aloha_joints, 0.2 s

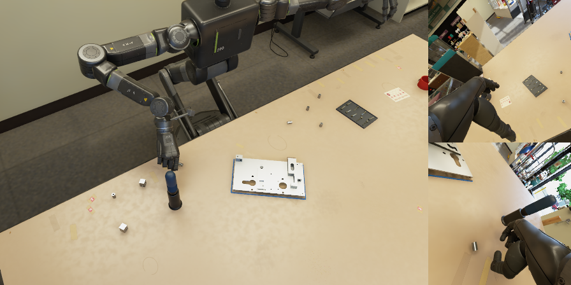R joints 49 97 -54 125 48 -58 55, 413 -465 44, -4 -18 -98, 98 -22 1, 13, tips 18 27 106, 17 67 108, 6 43 74, -10 40 66, -21 39 60. L joints 95 72 -26 96 80 -115 14, 414 468 368, 0 0 -100, -100 0 0, 96, tips 15 12 123, 21 -106 124, 4 -106 125, -13 -107 122, -28 -104 102. Torso joints 182. Base. Camera 1122 -729 1057, -54 35 -77, 54 84 0
[1.652, 1.262, -0.446, 1.670, 1.393, -2.002, 0.251, 1.00, 0.015, 0.012, 0.123, 0.021, -0.106, 0.124, 0.004, -0.106, 0.125, -0.013, -0.107, 0.122, -0.028, -0.104, 0.102, 0.859, 1.687, -0.947, 2.176, 0.844, -1.019, 0.962, 0.13, 0.018, 0.027, 0.106, 0.017, 0.067, 0.108, 0.006, 0.043, 0.074, -0.010, 0.040, 0.066, -0.021, 0.039, 0.060, 0.182, 0.000, 0.000, 0.000]

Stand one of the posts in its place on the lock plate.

[1.652, 1.262, -0.446, 1.670, 1.393, -2.002, 0.251, 1.00, 0.015, 0.012, 0.123, 0.021, -0.106, 0.124, 0.004, -0.106, 0.125, -0.013, -0.107, 0.122, -0.028, -0.104, 0.102, 0.867, 1.700, -0.958, 2.185, 0.877, -1.003, 1.116, 0.13, 0.017, 0.027, 0.106, 0.017, 0.067, 0.108, 0.006, 0.043, 0.074, -0.010, 0.040, 0.066, -0.021, 0.039, 0.060, 0.182, 0.000, 0.000, 0.000]
